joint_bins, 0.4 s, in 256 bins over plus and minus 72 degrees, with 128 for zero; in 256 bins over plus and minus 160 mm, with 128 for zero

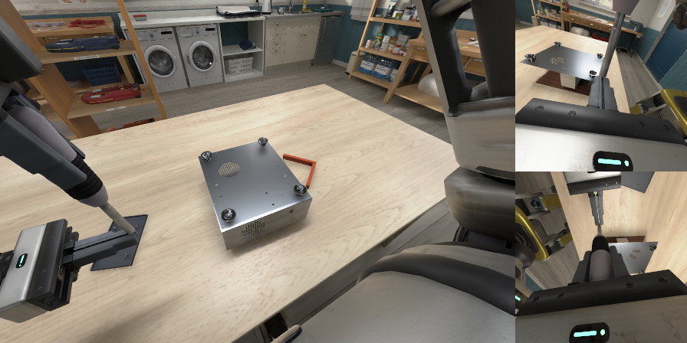R joints 142 -6 -108 82 -37 88 -23, 327 73 371, 2 -13 -99, 99 14 0, 31. L joints 40 72 -62 124 -28 37 -92, 327 86 215, 2 -99 -16, -100 -2 0, 2. Torso joints 384. Base. Head -27 45. Camera 112 -37 500, 63 -33 -71, -46 -89 0

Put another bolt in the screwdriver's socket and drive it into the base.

127 128 129 129 126 127 123 2 128 128 128 128 128 128 128 0 128 128 128 128 128 128
